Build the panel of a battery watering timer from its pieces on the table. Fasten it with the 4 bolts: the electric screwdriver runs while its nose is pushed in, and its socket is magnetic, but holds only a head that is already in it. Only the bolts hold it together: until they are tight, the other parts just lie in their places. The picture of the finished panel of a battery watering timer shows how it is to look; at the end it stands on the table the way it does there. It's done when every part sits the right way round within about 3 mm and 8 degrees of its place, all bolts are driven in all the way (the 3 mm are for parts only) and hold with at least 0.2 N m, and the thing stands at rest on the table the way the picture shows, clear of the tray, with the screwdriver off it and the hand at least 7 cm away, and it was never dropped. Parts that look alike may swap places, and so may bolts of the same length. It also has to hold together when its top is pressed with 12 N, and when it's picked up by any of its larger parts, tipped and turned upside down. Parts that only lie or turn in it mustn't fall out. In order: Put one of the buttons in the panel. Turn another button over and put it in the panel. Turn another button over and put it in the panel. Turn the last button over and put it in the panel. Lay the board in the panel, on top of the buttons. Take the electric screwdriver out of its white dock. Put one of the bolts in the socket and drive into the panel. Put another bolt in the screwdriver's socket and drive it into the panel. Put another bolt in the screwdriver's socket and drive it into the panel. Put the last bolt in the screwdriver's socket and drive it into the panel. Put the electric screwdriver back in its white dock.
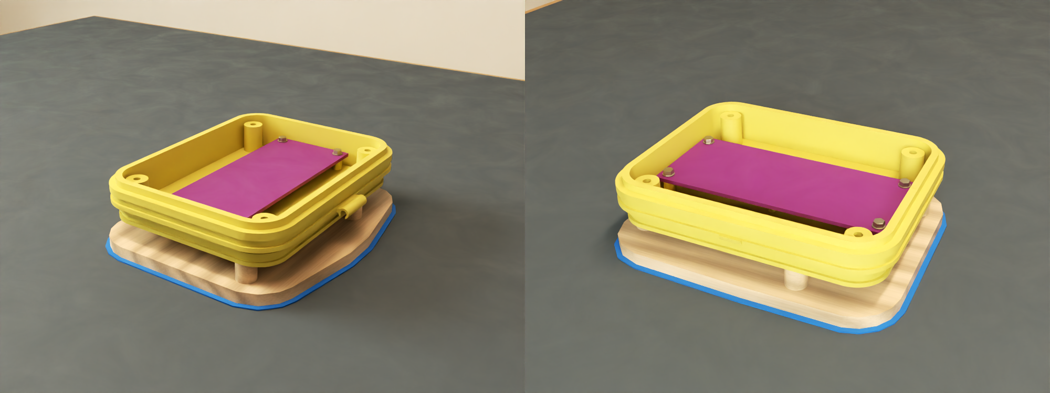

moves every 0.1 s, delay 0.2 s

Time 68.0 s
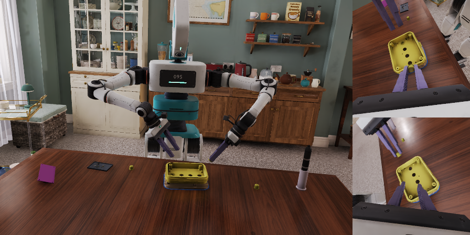C517 R510645575562578504450543425042e403579605 L555655573443582499517513598020e632570631

R499492504520515479500 L471486505514487523500
R498491505521513479500 L471485505515489524500
R498490504522512479500 L472484504516491524500
R498490504524510479500 L472483504516493523500
R497490504525508479500 L472483505517494523500
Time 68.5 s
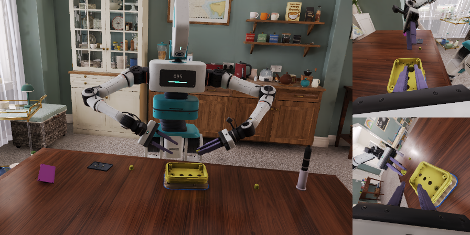C517 R508640576589545504459584464042e392592619 L538648577413549501493486599020e633581635

R497489505524506479500 L472484505517495523500
R497489505523504480500 L473485505516496521500
R498491503519503485500 L474489504512498516500
R498494502513501490500 L475494502507500510500e487513492
R499497501507500494500 L479497499503500505500
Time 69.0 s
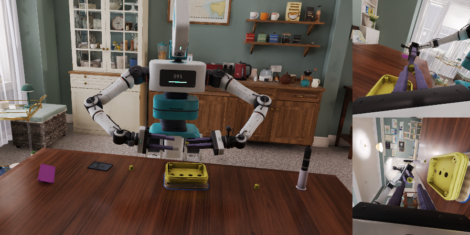C517 R505634577600506504494599510042e392606629 L521640581401511502496453588020e628594634

L485500498
L492501499
hold
hold
L500500500
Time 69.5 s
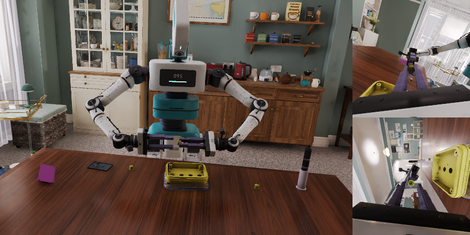C517 R505633577600498503501598519042e394609631 L513639581400504502500449586020e622599631

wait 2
R501500500499500500500 L500500500501500500500
R504500500494500500500
R509500500489500499500 L500500500500500500500
R511500500489500499500
R510500500491500499500
R508500500495500500500
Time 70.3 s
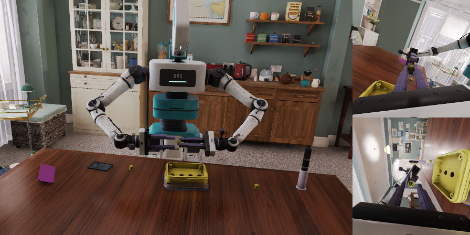C517 R507633578600498503502600508042e395610631 L513639581400504502500449586020e622599631

R507500501
hold
hold
R500500500
R500500500500500500479
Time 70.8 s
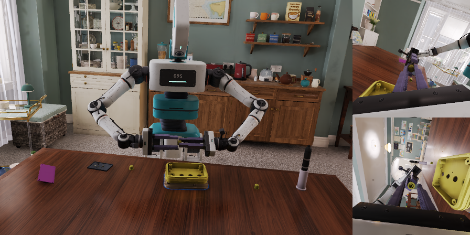C517 R511633578600498504502600502042e397611630 L513639581400504502500449586020e622599631

hold
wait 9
L500500500500500500515
hold
hold
hold
